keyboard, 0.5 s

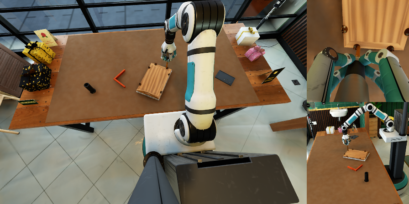R 115 701 664, 4 100 -6, -26 7 96, 20, tips 0 -21 143, 17 -6 141, 10 12 140, -10 13 141, -19 -7 143. Base. Camera 836, 0 93 38, 100 0 0

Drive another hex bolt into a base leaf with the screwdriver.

> f7 s1 x15 thumb 0 0 1
